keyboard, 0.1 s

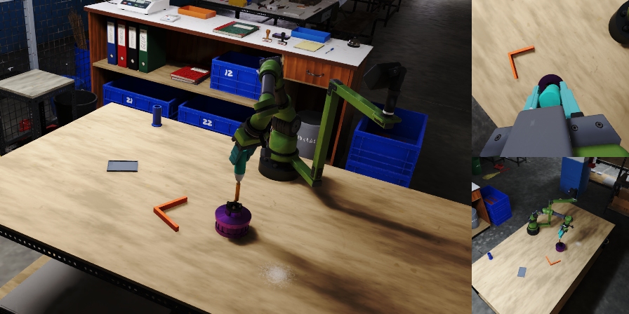R 83 695 1284, -24 91 33, 81 0 59, 38. Camera 948, 5 47 88, 99 -10 0

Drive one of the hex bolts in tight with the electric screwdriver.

> x37
